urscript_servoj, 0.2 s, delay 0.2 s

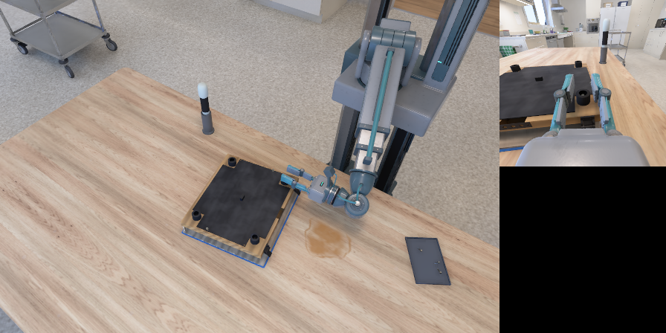R joints -19 64 43 44 -87 -103 -64, 537 -67 105, 10 -99 6, -99 -10 0, 30. Torso joints 605. Base. Camera 1216 299 1032, -52 -40 -76, -59 80 -2
servoj([-0.3300, 1.1088, 0.043, 0.044, -1.5219, -1.7981, -1.1093])
rq_move(175)
set_torso([0.605])
set_base([0.000, 0.000, 0.0000])

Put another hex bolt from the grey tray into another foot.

servoj([-0.3487, 1.1809, 0.035, 0.037, -1.4198, -1.7722, -0.8835])
